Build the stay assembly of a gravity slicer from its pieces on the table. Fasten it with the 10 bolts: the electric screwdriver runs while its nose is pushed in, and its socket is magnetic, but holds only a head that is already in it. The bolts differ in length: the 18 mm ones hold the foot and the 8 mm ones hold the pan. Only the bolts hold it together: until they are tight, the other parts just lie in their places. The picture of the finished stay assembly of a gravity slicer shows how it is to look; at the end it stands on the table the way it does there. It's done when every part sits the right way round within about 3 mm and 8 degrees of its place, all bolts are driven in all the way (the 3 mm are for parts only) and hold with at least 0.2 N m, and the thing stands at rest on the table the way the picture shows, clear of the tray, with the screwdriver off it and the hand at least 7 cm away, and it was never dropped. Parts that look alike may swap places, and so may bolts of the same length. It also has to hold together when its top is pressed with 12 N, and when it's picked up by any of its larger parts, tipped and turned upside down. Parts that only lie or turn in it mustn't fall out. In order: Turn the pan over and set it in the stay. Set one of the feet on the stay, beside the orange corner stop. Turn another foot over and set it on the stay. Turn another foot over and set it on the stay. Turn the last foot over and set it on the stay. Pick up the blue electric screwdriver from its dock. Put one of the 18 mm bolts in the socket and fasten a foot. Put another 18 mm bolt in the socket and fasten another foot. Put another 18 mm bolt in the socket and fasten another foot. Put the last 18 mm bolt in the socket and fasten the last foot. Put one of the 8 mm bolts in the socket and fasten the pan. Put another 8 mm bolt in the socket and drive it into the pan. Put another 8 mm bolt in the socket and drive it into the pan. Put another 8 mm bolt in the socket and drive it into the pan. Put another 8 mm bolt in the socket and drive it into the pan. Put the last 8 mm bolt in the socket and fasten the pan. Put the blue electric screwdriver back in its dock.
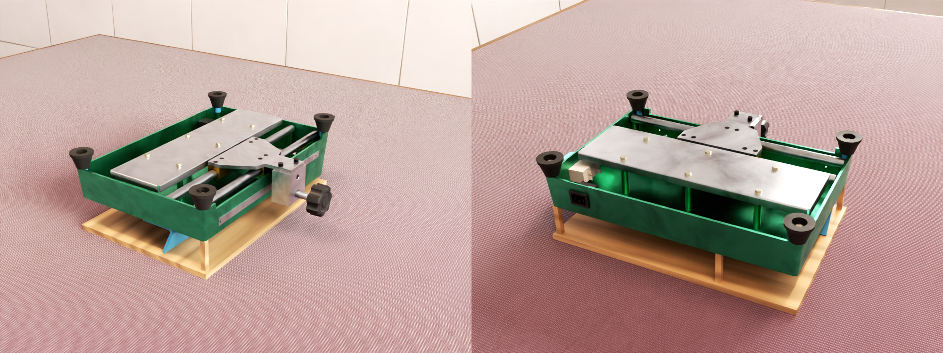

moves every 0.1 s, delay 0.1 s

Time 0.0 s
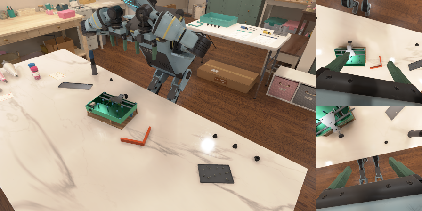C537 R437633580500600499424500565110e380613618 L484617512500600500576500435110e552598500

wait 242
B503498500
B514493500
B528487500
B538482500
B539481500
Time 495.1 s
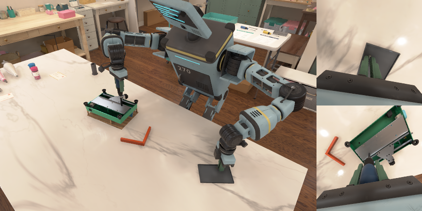C537 R448658493499600499436500577034e431611568 L574706398500600500506500400008e640625428

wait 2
R500500500
R500501500
R500503500
R500504500
R500504500
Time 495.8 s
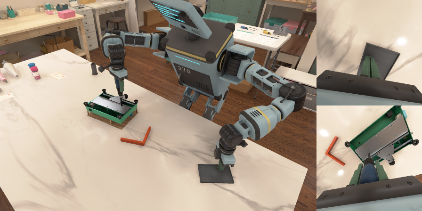C537 R448658493499600499436500577034e431611568 L574706398500600500506500400002e640625428

R500504500
R499504500
hold
hold
hold
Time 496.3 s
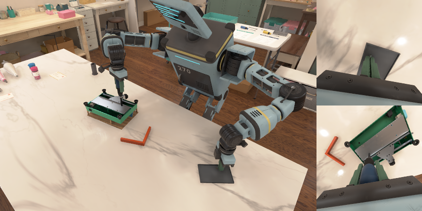C537 R448659493499600499436500577034e430612568 L574706398500600500506500400002e640625428

hold
R500504500
hold
hold
hold
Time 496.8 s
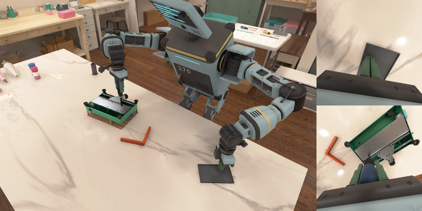C537 R448659493499600499436500577034e430612568 L574706398500600500506500400002e640625428

hold
hold
hold
hold
hold
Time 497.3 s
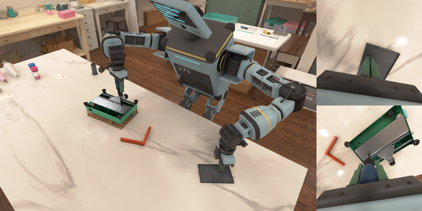C537 R448659493499600499436500577034e430612568 L574706398500600500506500400002e640625428

hold
hold
hold
R499504500
hold
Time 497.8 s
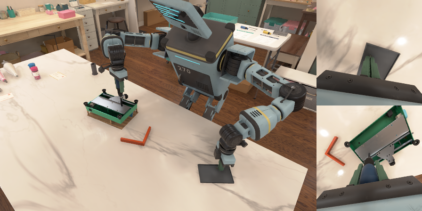C537 R448659493499600499436500577034e430612568 L574706398500600500506500400002e640625428

R500504500
hold
R500504501
hold
R500504500
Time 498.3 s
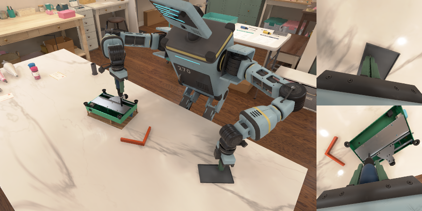C537 R448659493499600498436500577034e430612568 L574706398500600500506500400002e640625428

hold
hold
R500505500
hold
hold
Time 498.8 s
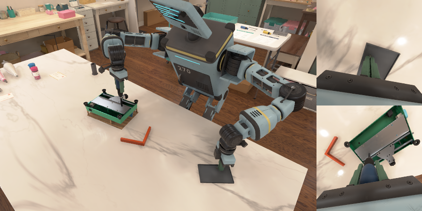C537 R448659493499600499436500577034e430612568 L574706398500600500506500400002e640625428

hold
hold
hold
hold
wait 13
R500501500 L500498501501501501500
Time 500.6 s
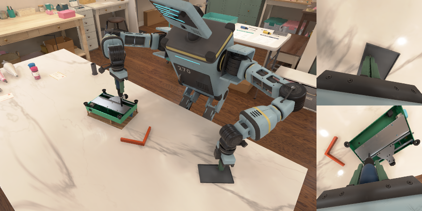C537 R448660493499600499436500577034e430612568 L574706398500600500506500400002e640625428

R500496500 L501492501501503501500
R501486499 L500480501501508502500
R501472499e503485499 L498468503503514504500
R508462498 L495467508505519506500
R519461494 L490476513505525507500
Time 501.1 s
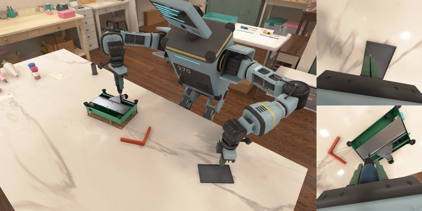C537 R449651493499600499436500577034e431609567 L573696400495600504490504401002e644623430

R529471488 L486486516505528509500
R536486482 L484492517505528510500
R542496480e514490472 L483494517504529511500
R545498479 L484494518503529512500
R546497480 L485494518502528513500e500499500
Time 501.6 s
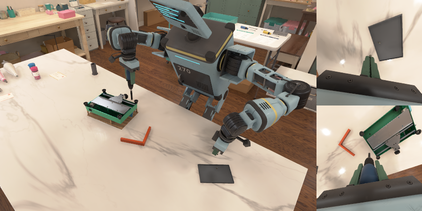C537 R467641485499600499436500577034e437601556 L565689409484597518440505420002e644623430

R547497480 L484495517501527514500
R547498479 L483496517501527515500
R546499478 L484497517501527515500
R542497480 L485496517499527516500
R536498484 L485496518498526517500
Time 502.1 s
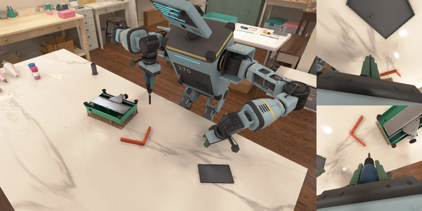C537 R493640473499600499436500577034e449597538 L556686419471590532409485460002e643623430

R526498488 L485496518498525517500
R516498493e512495491 L486496517498525518500
R508499496 L486496517497524519500
R503499499 L485496517496523520500
L484496516495523520500e496503498
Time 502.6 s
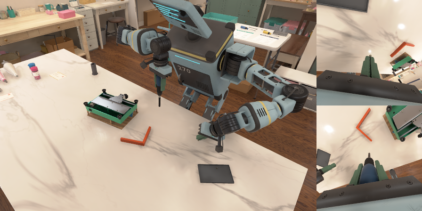C537 R503640468499600499436500577034e458595529 L549684429460580544412453506002e643626429

L484497515495523521500
L485497515494521521500
L486498515494520522500
L484498514493520523500
L481499514493519523500
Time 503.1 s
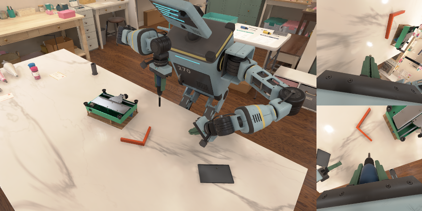C537 R503640468499600499436500577034e458596529 L540682437450567555448426543002e640630428

L481498514493518524500
L482498514492517525500
L482498513491516525500e492510498
L482498514491515525500
L481498514490514526500
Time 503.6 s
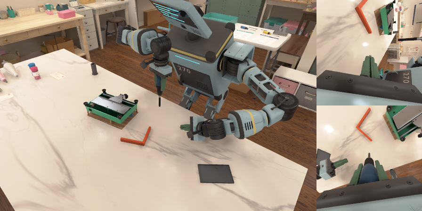C537 R503640468499600499436500577034e458596529 L530682445443551564502423564002e635636427

L480497514490513526500
L480497514490511526500
L480497515490511527500
L480497516489510527500
L480497516489509527500e487519502
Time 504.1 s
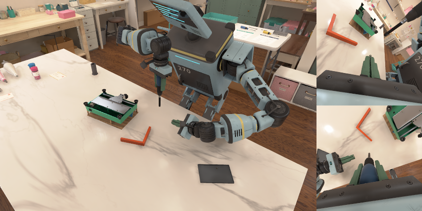C537 R503640468499600499436500577034e458596529 L520680453437533570551450570002e629646427

L480498516489508528500
L480500516489507528500
L479500520490506524500
L477498524493504517500
L480497521496502509500
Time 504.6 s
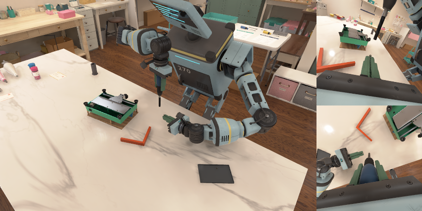C537 R503640468499600499436500577034e458596529 L508680463435516574574494567002e621658429

L486497515
L493498508500499501500
hold
L500501500500500500500
hold
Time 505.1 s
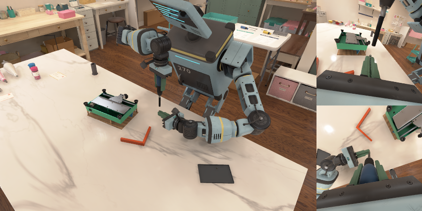C537 R503640468499600499436500577034e458596529 L503679469434514574575500567002e615662430

L500500500
hold
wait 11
R500501500
R500503500
R499506500
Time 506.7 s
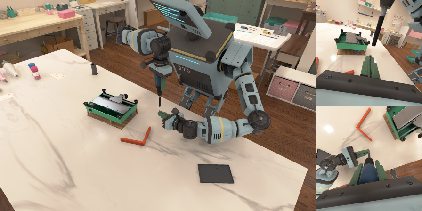C537 R503640468499600499436500577034e458596529 L503679468434514574575500566002e615662430

R499508501
R500509501
R500510501
R499508500
R499505500
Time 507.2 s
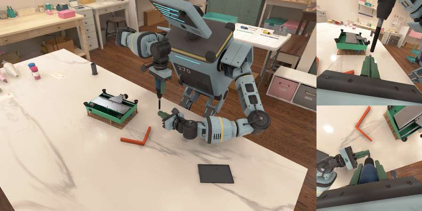C537 R503645469499600499436500577034e456598529 L503679468434514574575500566002e615662430

R500504500
R500503500
R500502500
R500502500 L500499500
R500502500
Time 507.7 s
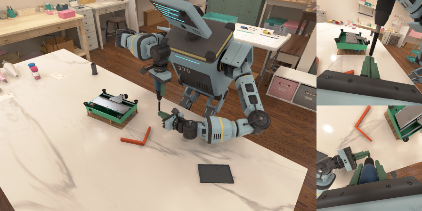C537 R503647469499600499436500577034e456600529 L503679468434514574575500566002e615662430

R500503500
hold
R500503500
R500504500
hold
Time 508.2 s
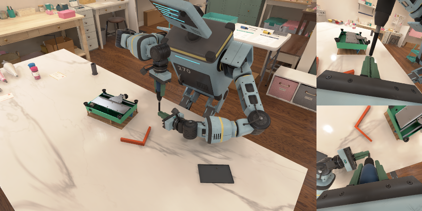C537 R503648468499600499436500577034e456600529 L503679468434515574575500566002e615662430

R500504500
R499505501
R499505501
hold
R500504501
hold
R500503501
R500502500
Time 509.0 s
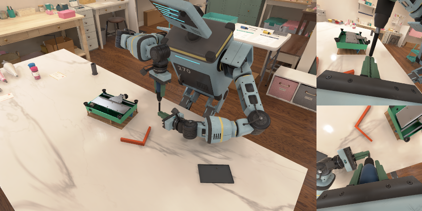C537 R503649468500600498436501577034e455600529 L503679469435515574575500566002e615662430

R500500500
R500499501
hold
hold
hold
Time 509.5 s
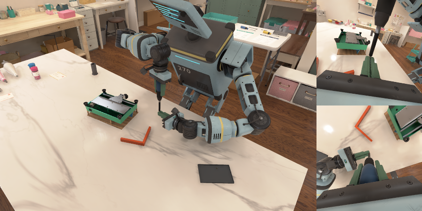C537 R503648469499600498436501577034e456600529 L503679469435515574575500566002e615662430

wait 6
R499501501 L500499500501500501500
R499499501 L499499500503500502500
L499499500502500502500
R500502500 L500500500499500500500e500496497
R500504500 L501500500497500497500
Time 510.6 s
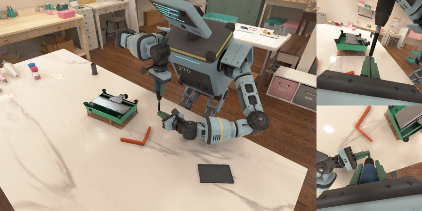C537 R503647469499600498436501577034e455600529 L502679469434512574575500566002e615663431

R500505500 L501499500496500496500
R501505501 L501498499495500496500
R501505501e500499500 L501498499495500496500
R500505500 L500498499496500496500
L500498499496500496500
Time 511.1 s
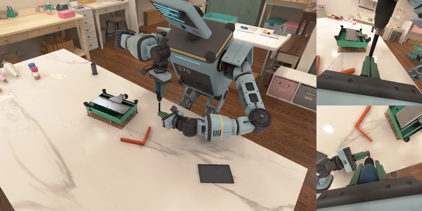C537 R503649469499600499436500577034e456600529 L503680468436523573575500566002e615657428

hold
L501498500502500502500
L501498501506500505500
L500498501508500507500
L499498501509500508500
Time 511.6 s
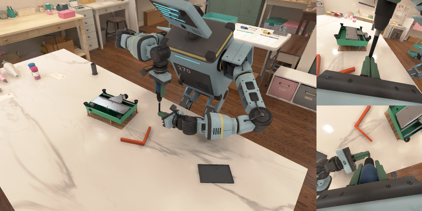C537 R503649468499600499436500577034e456600529 L503680468436524573575500566002e614656428

L499498501509500509500
L500498501509500508500
L500498501508500507500
R500501500
R500500501 L500498500500499500500
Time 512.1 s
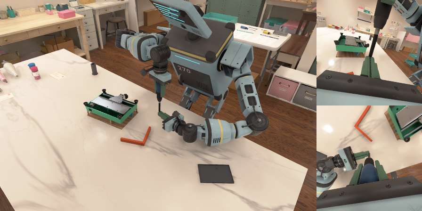C537 R503649468499600499436500577034e456600529 L503679469434504575575500566001e615666433

R500499501 L500498499496499496500
R500498501 L500499499493500494500
L500499499494500495500
R501499500
hold
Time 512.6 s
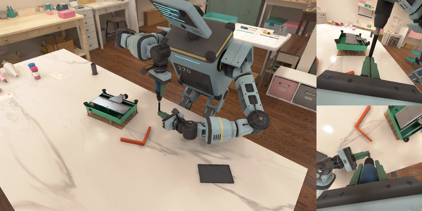C537 R503648469499600499436500577034e456600529 L503679468434513574575500566001e615662430

L500500500500500500500
hold
hold
hold
hold
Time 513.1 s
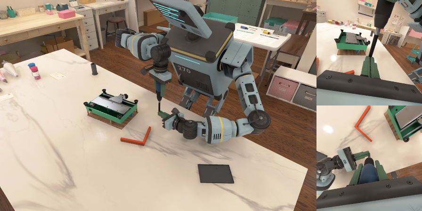C537 R503648469499600499436500577034e456600529 L503679468434514574575500566001e615661430

hold
hold
hold
hold
hold
